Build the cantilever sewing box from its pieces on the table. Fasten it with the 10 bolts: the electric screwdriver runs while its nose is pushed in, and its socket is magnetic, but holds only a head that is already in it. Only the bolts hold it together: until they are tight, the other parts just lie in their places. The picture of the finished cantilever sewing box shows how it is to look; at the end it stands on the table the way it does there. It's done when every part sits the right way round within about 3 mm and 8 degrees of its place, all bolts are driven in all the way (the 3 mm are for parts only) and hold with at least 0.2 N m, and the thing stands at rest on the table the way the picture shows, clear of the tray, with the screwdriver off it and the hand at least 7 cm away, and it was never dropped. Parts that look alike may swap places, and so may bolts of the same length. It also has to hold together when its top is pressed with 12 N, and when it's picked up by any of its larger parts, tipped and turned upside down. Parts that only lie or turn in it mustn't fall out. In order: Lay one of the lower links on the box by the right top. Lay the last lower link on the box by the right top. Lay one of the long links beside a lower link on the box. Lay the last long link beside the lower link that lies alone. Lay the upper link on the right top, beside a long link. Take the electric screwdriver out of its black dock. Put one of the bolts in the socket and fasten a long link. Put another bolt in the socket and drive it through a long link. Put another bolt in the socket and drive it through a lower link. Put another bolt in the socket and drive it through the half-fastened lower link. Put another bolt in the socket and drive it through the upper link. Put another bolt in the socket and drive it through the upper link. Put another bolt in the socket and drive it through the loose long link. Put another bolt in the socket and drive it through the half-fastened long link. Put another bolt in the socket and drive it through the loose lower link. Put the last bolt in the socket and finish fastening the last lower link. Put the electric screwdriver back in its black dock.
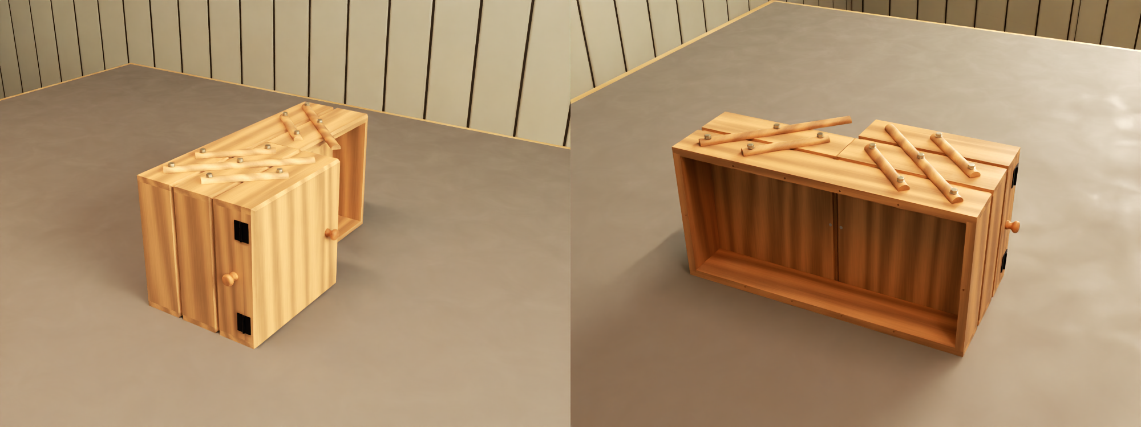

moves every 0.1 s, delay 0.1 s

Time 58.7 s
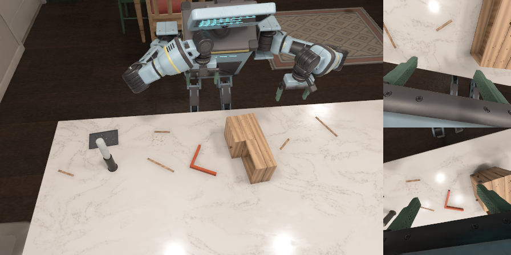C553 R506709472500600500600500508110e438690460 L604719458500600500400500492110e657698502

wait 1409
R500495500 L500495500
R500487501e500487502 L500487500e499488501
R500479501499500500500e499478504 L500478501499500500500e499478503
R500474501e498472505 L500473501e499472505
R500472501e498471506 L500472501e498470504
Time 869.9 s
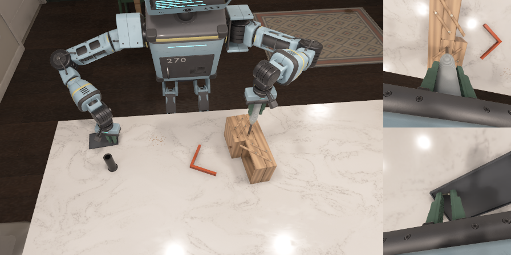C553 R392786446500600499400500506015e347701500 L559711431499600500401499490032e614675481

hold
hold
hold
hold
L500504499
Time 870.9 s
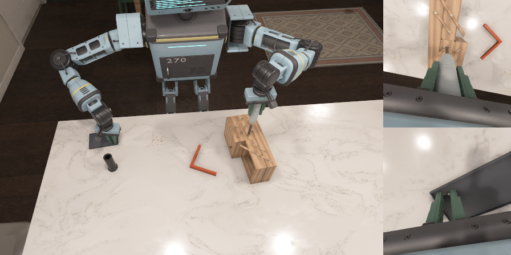C553 R392786446500600499400500506015e347701500 L559712431499600500401499490032e614676481

L501504499
hold
L500505499
hold
L500504500
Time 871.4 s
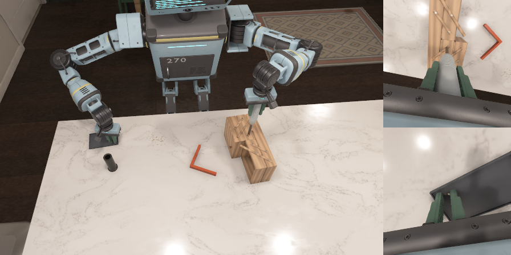C553 R392786446500600499400500506015e347701500 L559712431499600500401499490032e615676482

hold
hold
L500504499
hold
hold
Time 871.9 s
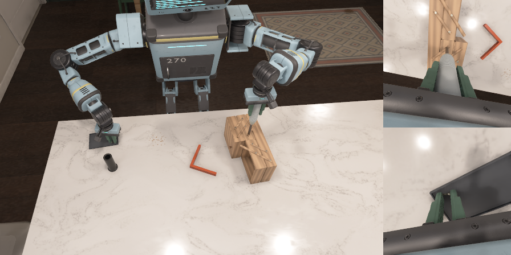C553 R392786446500600499400500506015e347701500 L559712431499600500401499490032e615676482

L500505500
hold
hold
L501504499
hold
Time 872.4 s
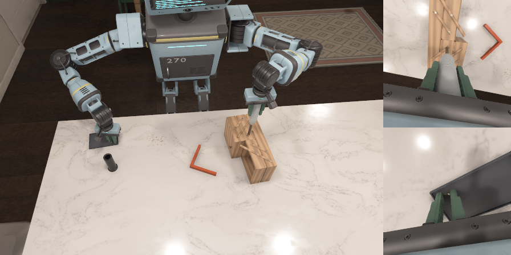C553 R392786446500600499400500506015e347701500 L559712431500600499400499490032e615676482

hold
hold
hold
L500505500
hold
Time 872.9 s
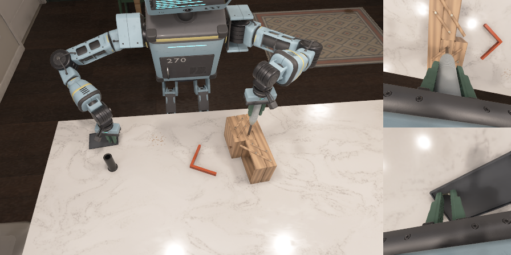C553 R392786446500600499400500506015e347701500 L559712431499600500401499490032e615676482

hold
hold
hold
hold
hold
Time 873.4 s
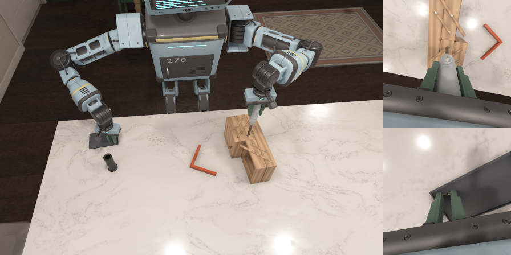C553 R392786446500600499400500506015e347701500 L559712431499600499401499490032e615676482

hold
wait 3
Le488559485
hold
L502504499
L502505499
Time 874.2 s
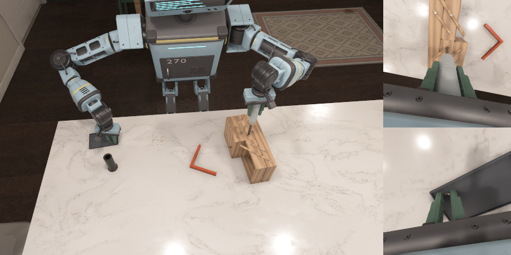C553 R392786446500600500400500506015e346702500 L559712431500600499400500490032e612688478

hold
hold
hold
hold
hold
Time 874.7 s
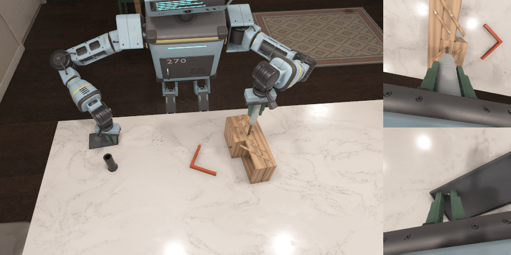C553 R392786446500600499400500506015e346702500 L559713431499600500401499490032e612690478

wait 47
L501503499
R500498499 L502491500500497500500e502489501
R500495499 L502479500500495500500e503475502
R499494501 L495476501499499501500e501473501
R498495503 L483479503499504504500e498478498
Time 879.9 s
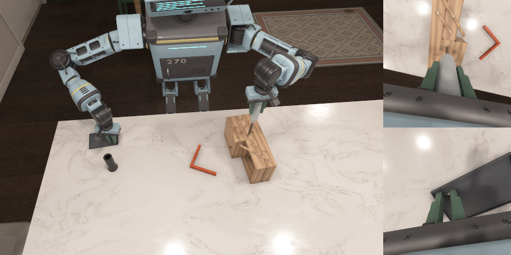C553 R392785446500600499400500506015e346701500 L560707430499600500401499486032e612686478

R497500505 L471489506500504506500e496483497
R498504503 L463495508500501508500e496484497
R498505501 L455500509499500511500
R500506502500500500508 L449506509499500512500
L447506509499501513500e488507488
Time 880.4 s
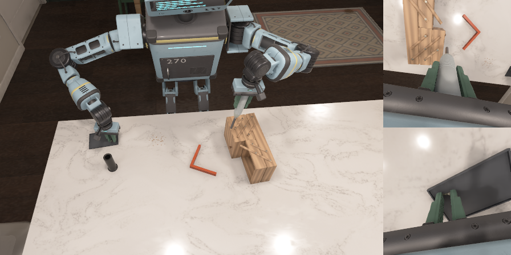C553 R391786447499600499400499506015e346700501 L541704434484599498402484490032e610677476

R500501500500500500514 L448508510499501513500
R500500500500500500505 L447508510499500514500
L447506510499500514500
L448505511499500513500
L448505510498500513500e482511487
